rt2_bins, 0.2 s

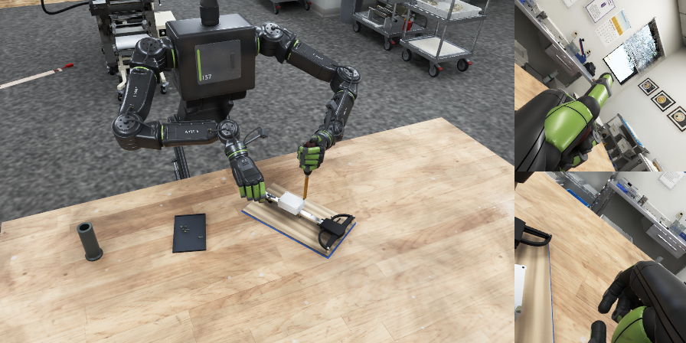R 579 -45 91, 29 5 -96, 95 5 29, 2, tips 18 34 106, 18 60 108, 7 44 74, -10 40 66, -21 39 59. L 588 48 255, -1 -99 10, -99 0 -11, 0, tips 66 -94 79, 21 -39 75, 5 -32 66, -11 -31 65, -29 -44 75. Base. Camera 1402 -387 907, -73 30 -62, 38 93 1

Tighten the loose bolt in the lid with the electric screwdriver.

0 128 128 128 128 128 128 251 128 128 128 128 128 128 128 128 128 128 128 128 128 128 128 128 127 128 128 128 128 255 128 128 128 128 128 128 128 128 128 128 128 128 128 128 128 128 128 128
